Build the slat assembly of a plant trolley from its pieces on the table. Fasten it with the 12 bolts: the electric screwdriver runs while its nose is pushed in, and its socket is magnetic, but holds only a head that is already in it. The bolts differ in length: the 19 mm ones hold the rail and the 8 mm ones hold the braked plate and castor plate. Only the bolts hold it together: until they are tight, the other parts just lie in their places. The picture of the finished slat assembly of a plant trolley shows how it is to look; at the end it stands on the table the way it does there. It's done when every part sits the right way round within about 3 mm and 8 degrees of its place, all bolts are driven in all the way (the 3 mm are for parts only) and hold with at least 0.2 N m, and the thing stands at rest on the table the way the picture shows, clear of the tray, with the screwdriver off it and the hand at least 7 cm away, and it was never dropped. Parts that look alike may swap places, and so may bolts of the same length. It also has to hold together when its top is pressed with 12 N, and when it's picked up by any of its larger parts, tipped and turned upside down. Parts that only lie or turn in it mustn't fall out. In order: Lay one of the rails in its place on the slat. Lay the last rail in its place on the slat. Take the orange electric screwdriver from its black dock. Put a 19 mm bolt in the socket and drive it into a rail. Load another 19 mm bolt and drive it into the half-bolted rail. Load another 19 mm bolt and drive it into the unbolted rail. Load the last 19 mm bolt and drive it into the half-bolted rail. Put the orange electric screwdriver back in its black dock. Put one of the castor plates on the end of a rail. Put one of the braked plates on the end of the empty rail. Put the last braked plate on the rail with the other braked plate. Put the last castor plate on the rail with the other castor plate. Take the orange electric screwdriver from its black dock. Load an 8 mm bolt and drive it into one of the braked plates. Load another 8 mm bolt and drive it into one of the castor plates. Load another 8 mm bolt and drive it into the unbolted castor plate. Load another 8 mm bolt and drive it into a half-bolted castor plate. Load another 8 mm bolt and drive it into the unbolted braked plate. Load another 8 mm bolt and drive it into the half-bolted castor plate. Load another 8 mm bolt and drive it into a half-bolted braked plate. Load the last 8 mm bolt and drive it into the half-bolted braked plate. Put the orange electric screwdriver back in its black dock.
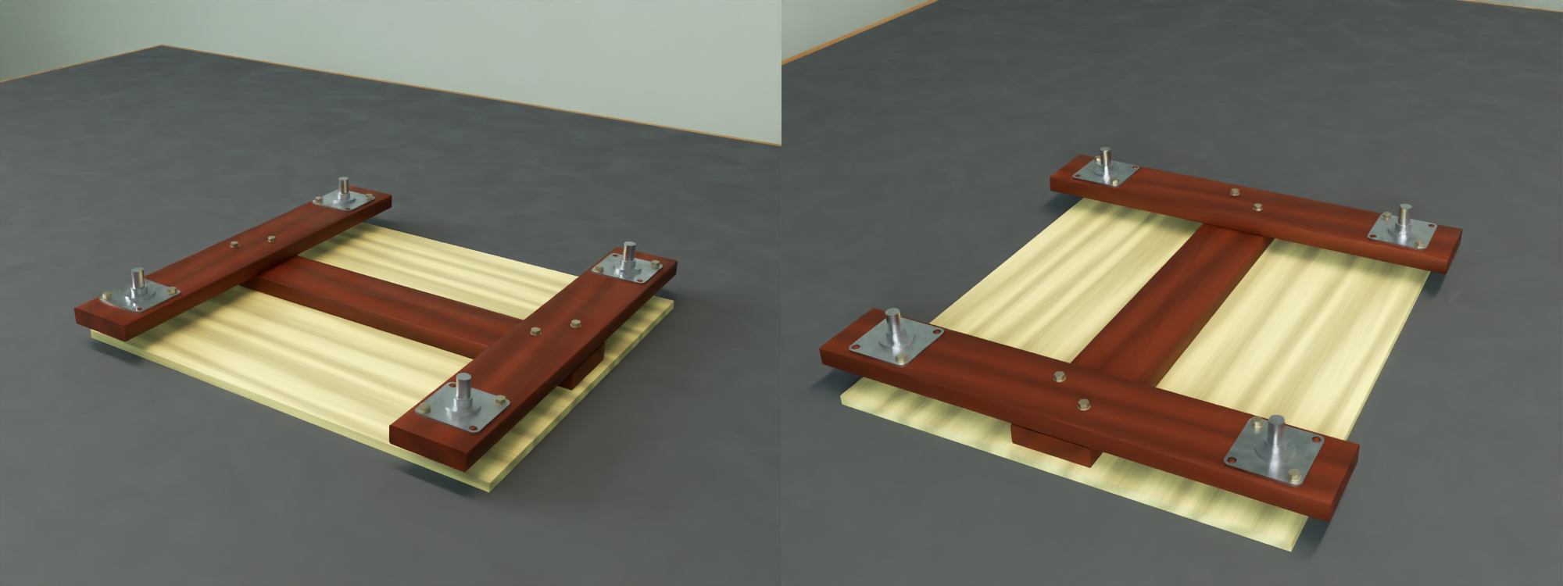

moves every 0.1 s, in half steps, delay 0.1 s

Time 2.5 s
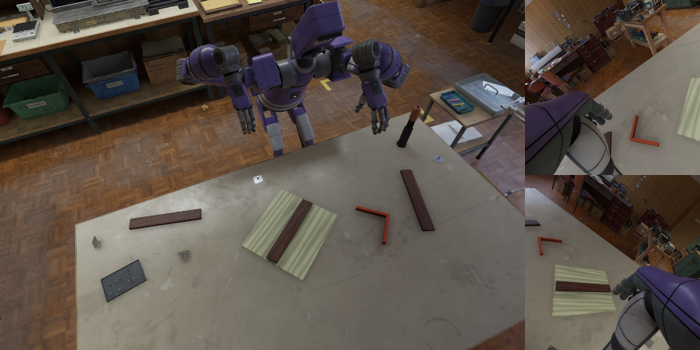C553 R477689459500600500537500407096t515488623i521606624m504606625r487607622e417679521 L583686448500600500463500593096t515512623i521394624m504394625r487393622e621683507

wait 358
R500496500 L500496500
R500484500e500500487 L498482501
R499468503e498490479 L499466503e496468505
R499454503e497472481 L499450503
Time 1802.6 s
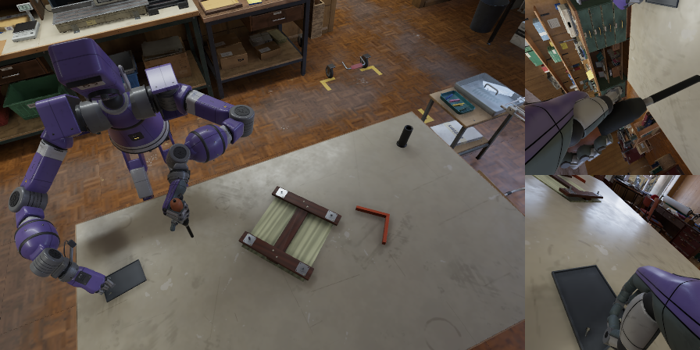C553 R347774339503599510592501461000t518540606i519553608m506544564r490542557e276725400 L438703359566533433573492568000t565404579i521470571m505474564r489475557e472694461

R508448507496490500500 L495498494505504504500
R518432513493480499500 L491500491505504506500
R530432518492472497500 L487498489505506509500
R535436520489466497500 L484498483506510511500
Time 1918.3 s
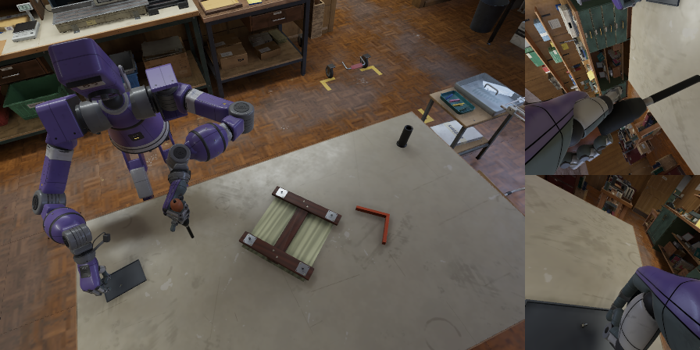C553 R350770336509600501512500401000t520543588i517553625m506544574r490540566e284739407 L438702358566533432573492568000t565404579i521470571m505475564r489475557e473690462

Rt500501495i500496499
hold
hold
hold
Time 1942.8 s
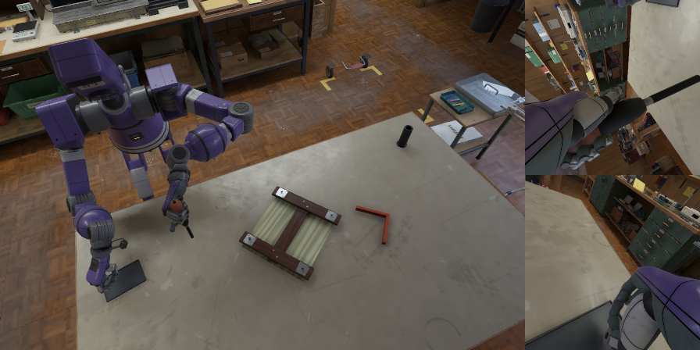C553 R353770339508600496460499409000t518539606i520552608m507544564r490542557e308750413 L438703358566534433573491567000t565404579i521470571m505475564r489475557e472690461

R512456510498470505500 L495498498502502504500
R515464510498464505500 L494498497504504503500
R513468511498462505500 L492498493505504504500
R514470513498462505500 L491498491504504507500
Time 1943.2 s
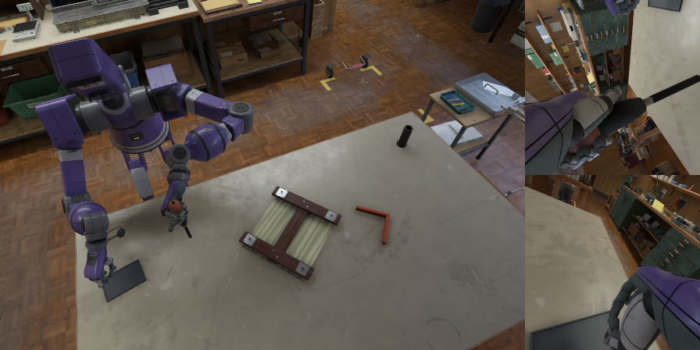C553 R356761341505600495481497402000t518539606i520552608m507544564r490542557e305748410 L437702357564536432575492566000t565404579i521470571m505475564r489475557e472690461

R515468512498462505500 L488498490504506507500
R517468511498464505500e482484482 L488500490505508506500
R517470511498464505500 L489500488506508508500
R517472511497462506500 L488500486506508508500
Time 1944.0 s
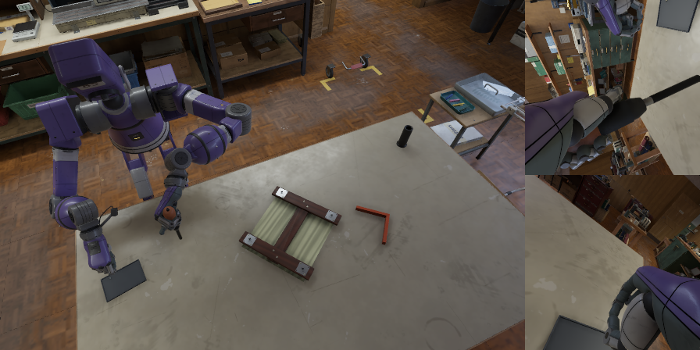C553 R362749346500600493536494407000t518539606i520552608m507544564r490542557e299742404 L431703351552548429582496557000t565404579i521470571m505475564r489475557e470688457

R515480512495462503500 L484500486507508510500
R515482512496464502500 L485500485507508510500
R515484512496464502500 L485498485507508510500e493488488
R515486512495464503500 L484498486506510511500
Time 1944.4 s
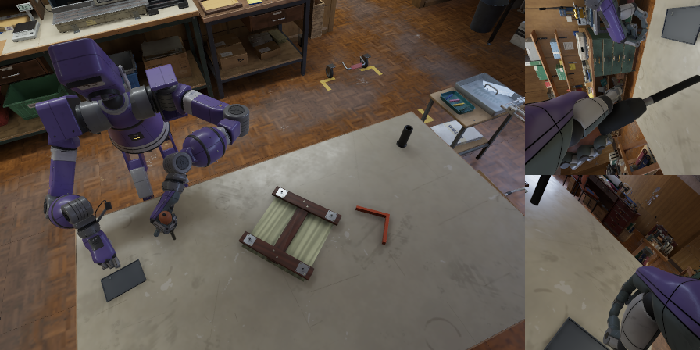C553 R365745348499599489561492421000t518539606i520552608m507544564r490542557e296739403 L428704348544555429585498552000t565404579i521470571m505475564r489475557e469687454

R513490511495464503500 L484498486505510509500
R513492511495462503500 L484500483507508510500
R514496513494462501500 L484500483507508510500
R514498513494462501500 L484500486507508510500
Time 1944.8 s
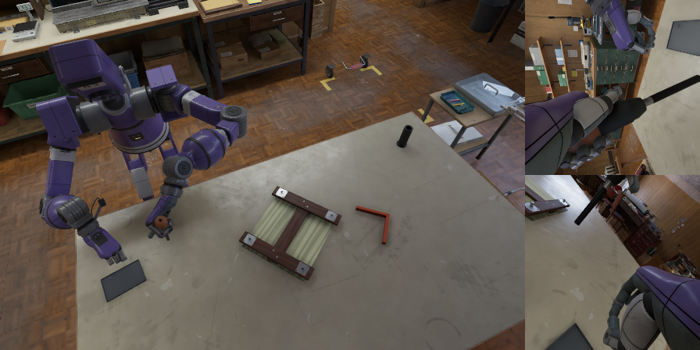C553 R369743351500599485580491441000t518539606i520552608m507544564r490542557e294737401 L424704345536560429589502546000t565404579i521470571m505475564r489475557e467685451

R514498513494462501500 L484500486506510508500
R513498511495464498500 L485500485506508508500
R513500511495464498500 L485500485507508510500
R513500511492464497500 L485500485507508510500e487496484
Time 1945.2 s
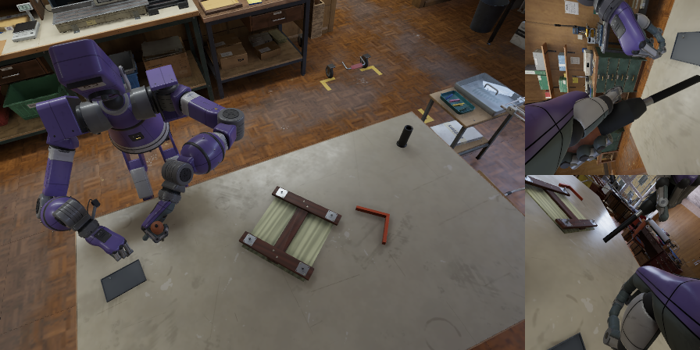C553 R372742353505598481593489466000t518539606i520552608m507544564r490542557e292736400 L420705341528566430591505541000t565404579i521470571m505475564r489475557e465685447

R514498513489464497500 L488500486506508508500
R514500513490464494500 L488498486506508508500
R511502512490464494500 L489500488506506508500
R511500512489466492500 L487498489504506507500
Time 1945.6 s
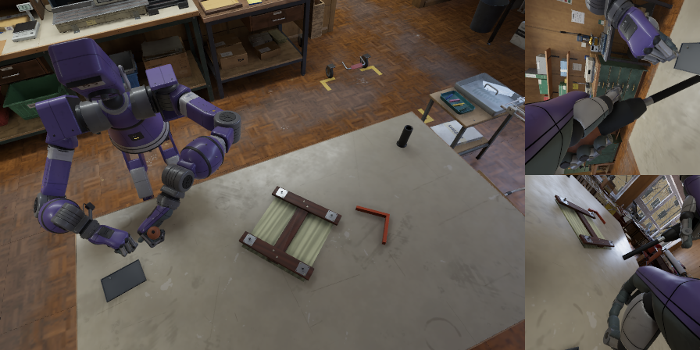C553 R375742355513596476599485493000t518540606i520552608m507544564r490542557e291735400 L417705338519570431593509536000t565404579i521470571m505475564r489475557e462685444

R511498512488466490500 L488500490504506507500
R513498511487466489500 L489500492505506506500
R513498511486466487500 L489500492505506506500
R510498511488468486500 L487502493505504504500
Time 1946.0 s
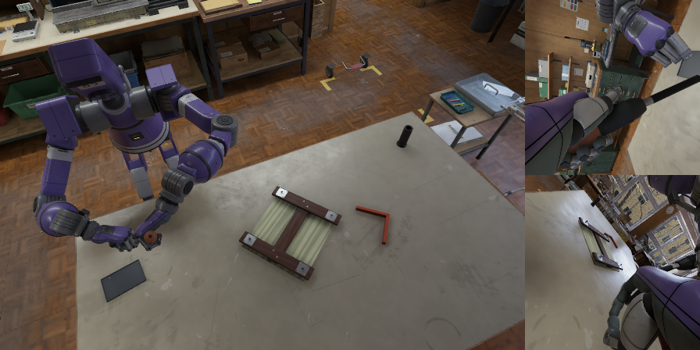C553 R378742358525593473596479517000t518540606i520552608m507544564r490542557e290735401 L415705336514573433594512532000t565404579i521470571m505475564r489475557e459686441

R510498511487468484500 L488502495505504504500
R510498511486468482500 L489504497
R510498511486470482500 L488506499502502504500
R510498511486470482500 L487508500502504504500
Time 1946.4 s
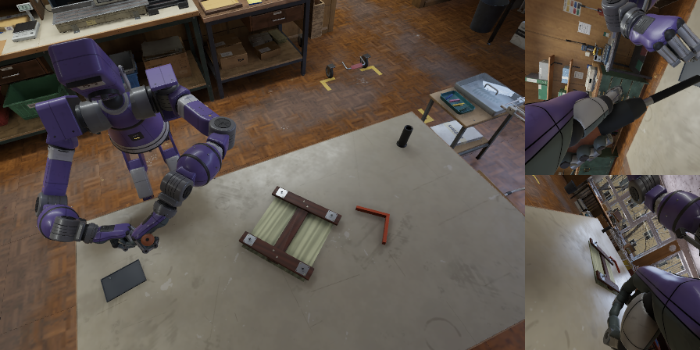C553 R381741360544585472584471545000t518540606i520552608m507544564r490542557e290737402 L412706335510575434594514530000t565404579i521470571m505475564r489475557e457687439

R510498511486470482500 L489506501504504503500
R512498510487470480500 L490506503504502503500
R512498510487472480500 L491506505
R511500508486472482500 L489506506
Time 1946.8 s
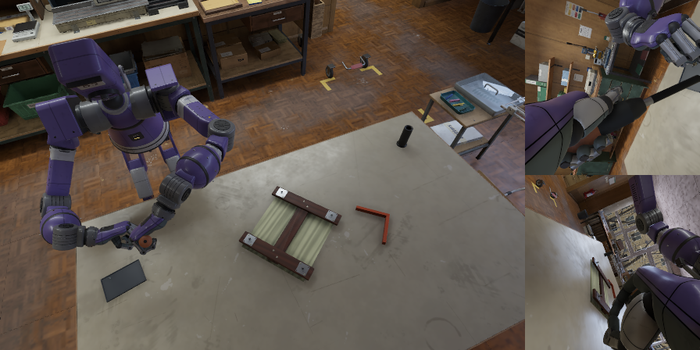C553 R384740362560576475570466563000t518540606i520552608m507544564r490542557e292739403 L410708335507576435595516528000t565404579i521470571m505475564r489475557e456689438

R511498508486472482500 L489506506
R511498508488474481500 L491506505
R508498507490476485500t501503499 L494506505
R507500505492480489500 L496504505
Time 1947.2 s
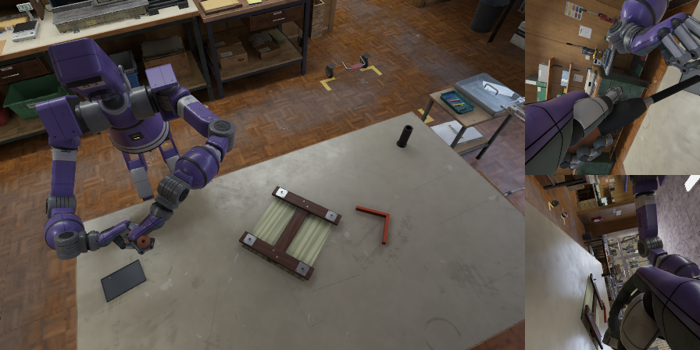C553 R387740364574565482550464579000t518540606i520552608m507544564r490542557e297740403 L408710336507576435595516528000t565404579i521470571m505475564r489475557e456689438

R506500503494486492500 L497502504
R505500504495490494500 L496502502
R504498503495492496500 L497502504
hold
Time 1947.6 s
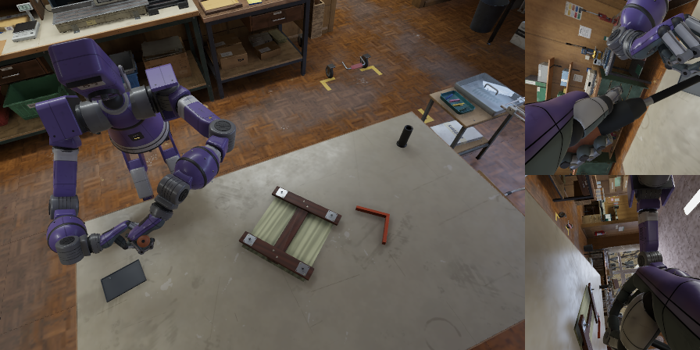C553 R388739366580558488537466586000t518540606i520552608m507544564r490542557e300740402 L407711337507576435595516528000t565404579i521470571m505475564r489475557e457690438

R500500500499498498500
hold
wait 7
L498500501
hold
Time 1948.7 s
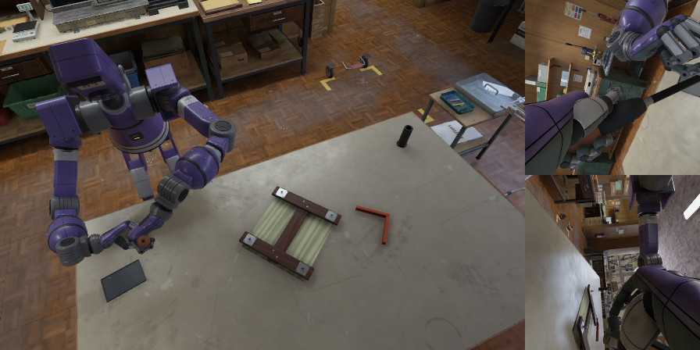C553 R388739366581557489536466587000t518540606i520552608m507544564r490542557e301740402 L407711337506576435595516528000t565404579i521470571m505475564r489475557e457690438

hold
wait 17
Rt501502499
hold
hold
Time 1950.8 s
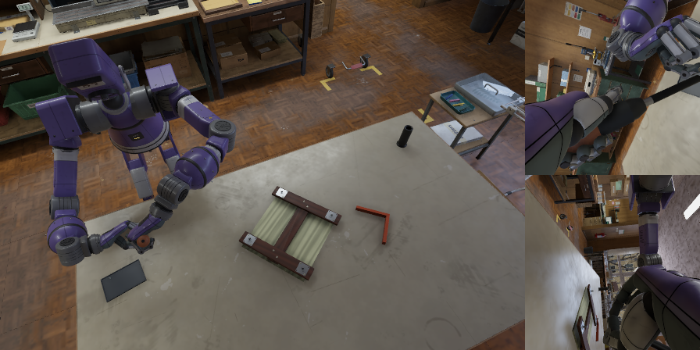C553 R388739366581557489536466587000t518540606i520552608m507544564r490542557e301740402 L407711337506576435595516528000t565404579i521470571m505475564r489475557e457690438

hold
hold
hold
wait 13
Ri500496497
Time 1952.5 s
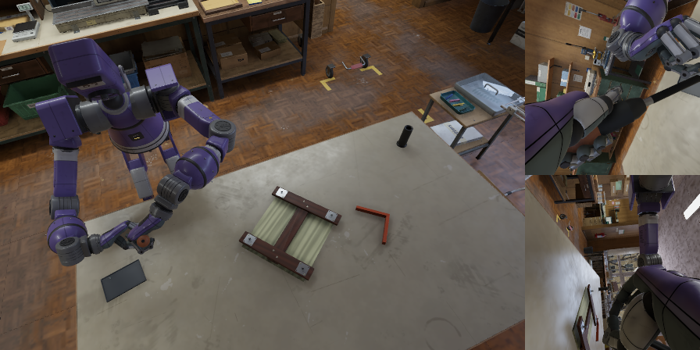C553 R388739366581557489536466587000t518539606i520552608m507544564r490542557e301740402 L407711337506576435595516528000t565404579i521470571m505475564r489475557e457690438

hold
hold
hold
Rt500503499i501497498
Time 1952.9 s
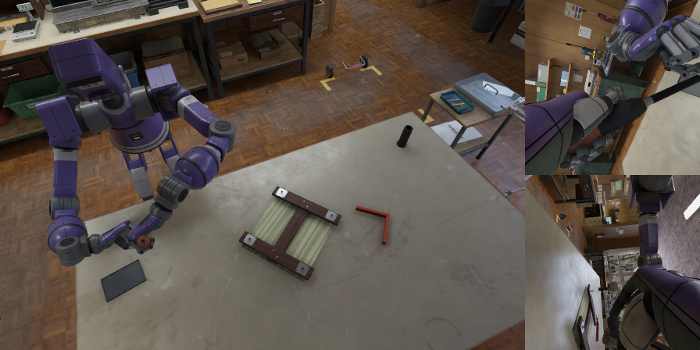C553 R388739366581557489536466587000t519539606i519552607m507544564r490542557e301740402 L407711337506576435595516528000t565404579i521470571m505475564r489475557e457690438

hold
hold
hold
R508500498
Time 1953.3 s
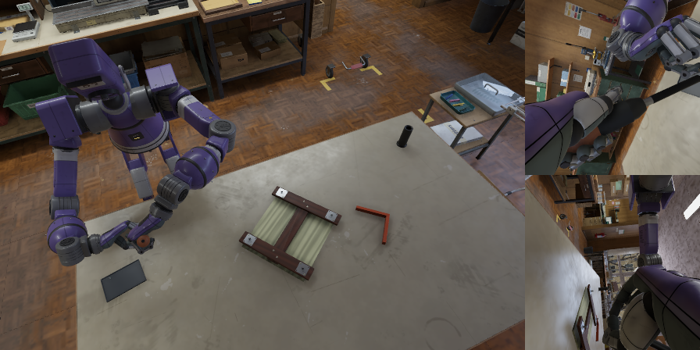C553 R388739366581557489536466587000t519539606i520552608m507544564r490542557e301740402 L407711337506576435595516528000t565404579i521470571m505475564r489475557e457690438

R513500495
R515496494
R511496494
R506494495
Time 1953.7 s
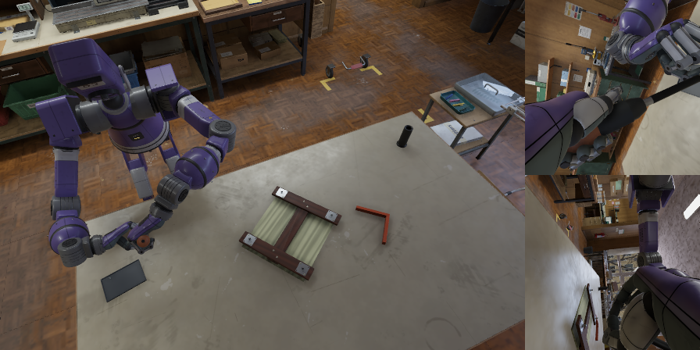C553 R391739365581557489535466587000t519540606i520552608m507544564r490542557e303739401 L407711337507576435595516528000t565404579i521470571m505475564r489475557e457690438

R504492495
R504494498
R502496499
R502496499
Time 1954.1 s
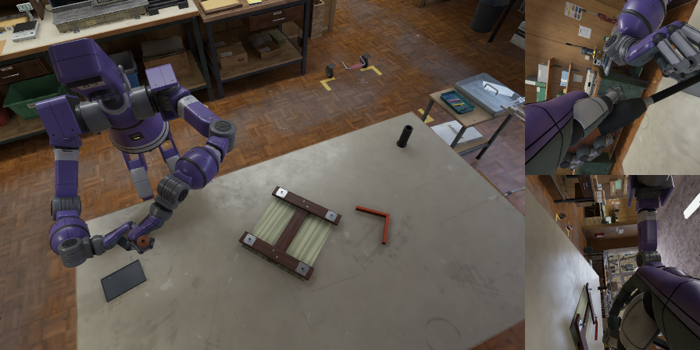C553 R392737364581557489536466587000t519540606i520552608m507544564r490542557e304738400 L407711337507576435595516528000t565404579i521470571m505475564r489475557e457690438

R502496499t499502499
hold
hold
hold
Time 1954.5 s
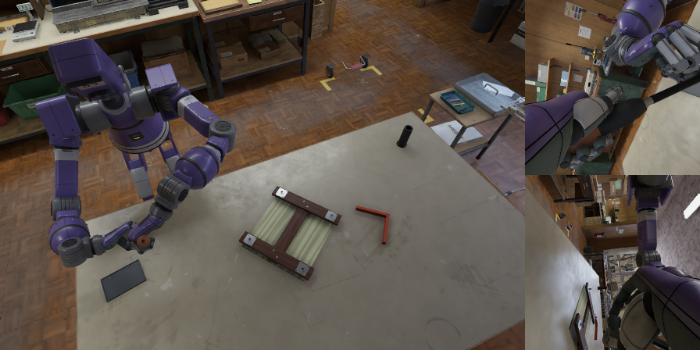C553 R392737364581557489536466587000t518539606i520552608m507544564r490542557e304738400 L407711337506576435595516528000t565404579i521470571m505475564r489475557e457690438

hold
hold
hold
hold
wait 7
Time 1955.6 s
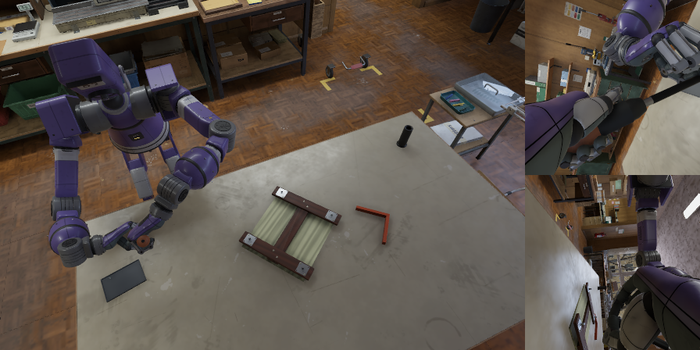C553 R392737364581557489536466587000t518539606i520552607m507544564r490542557e304738400 L407711337506576435595516528000t565404579i521470571m505475564r489475557e457690438

R500500500498502501500
R501498502496508505500 L503498501505492497500e502482499
R501496502495514507500e485504506 L505498502508486494500
R501496502493516508500 L505498504507482492500
R500496500493518508500 L505496504507482492500
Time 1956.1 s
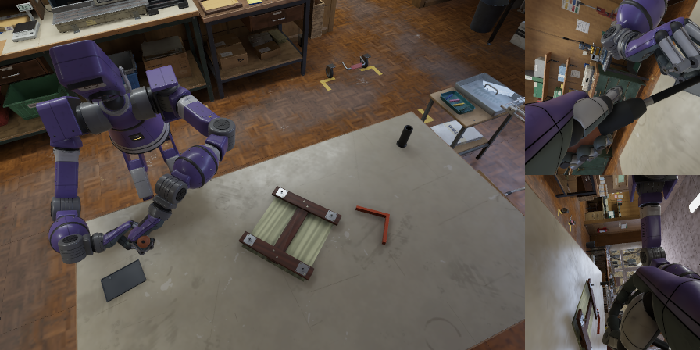C553 R392737364579559483541469586000t518539606i520552607m507544564r490542557e302739400 L407712337511578438594513533000t565404579i521470571m505475564r489475557e457687438

R501502502494518510500 L505504506509482491500
R502498504493516508500 L505498504509482491500
R502498504491516509500 L503498505509482491500
R502498504491516509500 L503498505509484491500
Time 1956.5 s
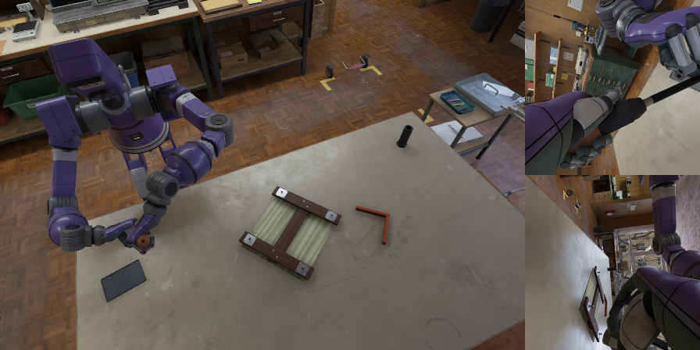C553 R392737363572563472553476582000t518539606i520552607m507544564r490542557e299740402 L409711338523579443590506544000t565404579i521470571m505475564r489475557e456682437

R502498504493518508500 L505496504507484492500
R501498502493518508500t500504498 L505498506507482492500
R498498501493516508500 L505498506509482491500
R498498501493516508500 L505498504509482491500
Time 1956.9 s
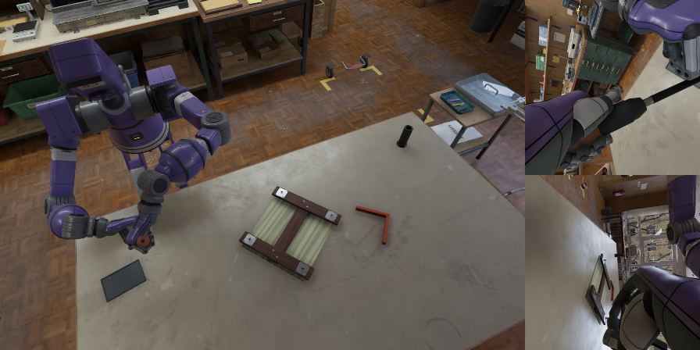C553 R392736363563565457566486574000t518539607i520552607m507544564r490542557e296740403 L411712339536580452583496556000t565404579i521470571m505475564r489475557e454678436

R499498498493518508500 L505500504509482491500
R499498498495514507500 L505498504505486493500
R499500498498502501500 L501500502502500499500
R501500497504488495500 L497500499497512506500
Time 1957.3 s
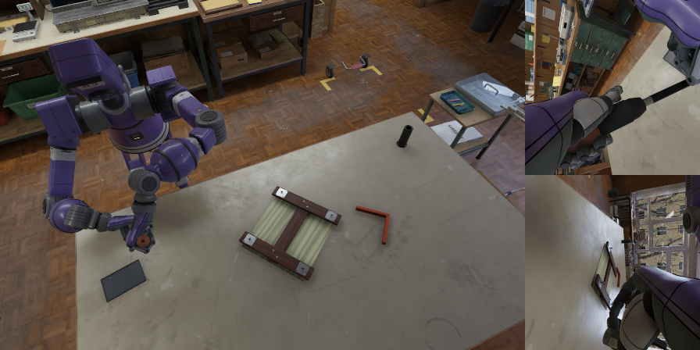C553 R392736363553567447574493566000t518539607i520552607m507544564r490542557e295739403 L412711340546580462574488566000t565404579i521470571m505474564r489475557e450675434

R502502499507484492500i500496498 L496500497493516508500
R503500501509482491500 L495500496493518508500
R501498502509482491500 L494500497493518508500
R500498500506482490500 L494500497492518511500
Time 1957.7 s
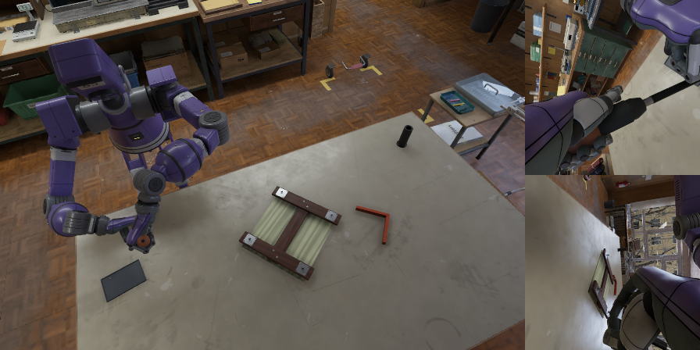C553 R392737363560566454568488572000t518539606i519552608m507544564r490542557e296739402 L411712340540580456580493560000t565404579i521470571m505474564r489475557e453678435

R500498500506482490500 L494500497492518511500
R498498501507484492500 L495498496494518510500
R496498497509484491500 L494498497493518508500
R495502496507482492500 L494498497491516509500
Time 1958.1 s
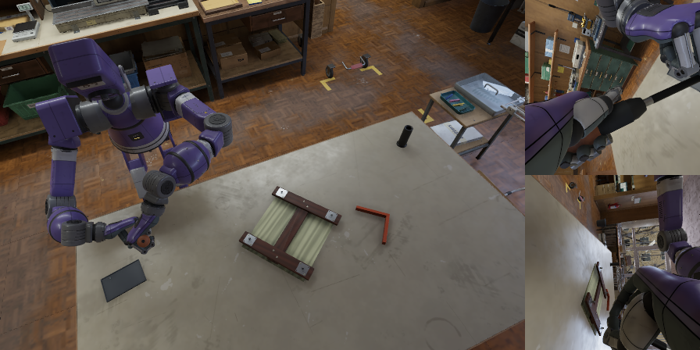C553 R392736364571563468556478580000t518539606i519552608m507544564r490542557e298739402 L409712338526580446588503547000t565404579i521470571m505474564r489475557e455682437

R499502494507482492500 L495498498491516509500
R500502496509482491500 L497498499491518509500
R501502497507484492500 L495496498493518508500
R502500499505486493500 L495498498496516509500
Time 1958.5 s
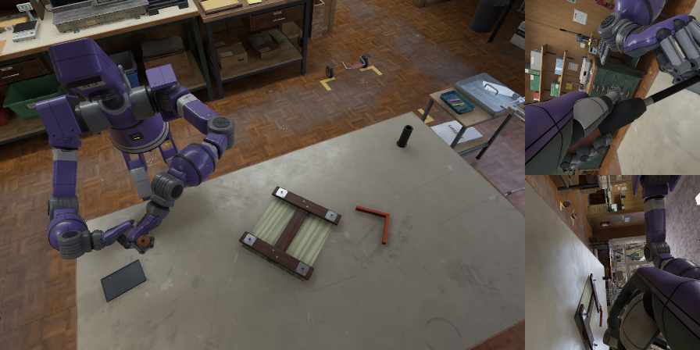C553 R392736363578560482543470585000t518540606i519552608m507544564r490542557e301738400 L408711337514577438593512535000t565404579i521470571m505474564r489475557e457687438

R500500500504490495500 L496498500497510506500
hold
hold
hold
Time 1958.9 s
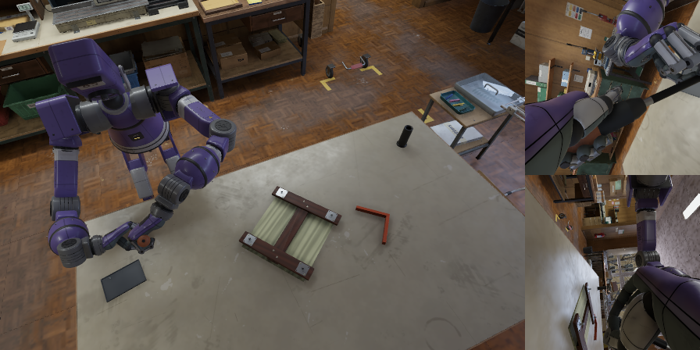C553 R392736363581557489535466587000t518540606i519552608m507544564r490542557e304738399 L407711337506576435595517528000t565404579i521470571m505474564r489475557e457690439

R501500502
R501502502
hold
hold
